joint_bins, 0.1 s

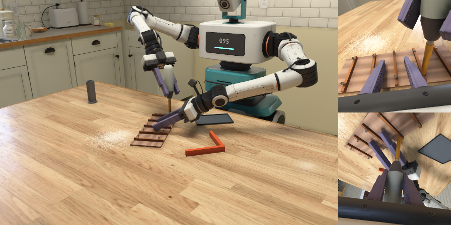R joints 119 34 -118 100 -54 32 161, 529 6 901, 27 66 -70, -93 38 0, 35. L joints 81 38 -98 91 -71 16 -29, 591 -12 784, 41 -78 -47, -89 -46 0, 48. Torso joints 199. Base. Camera 1455 799 1275, -71 -62 -35, -65 76 -3

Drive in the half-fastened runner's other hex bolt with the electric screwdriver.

128 128 128 128 128 128 128 0 128 128 128 128 128 128 128 96 128 128 128 128
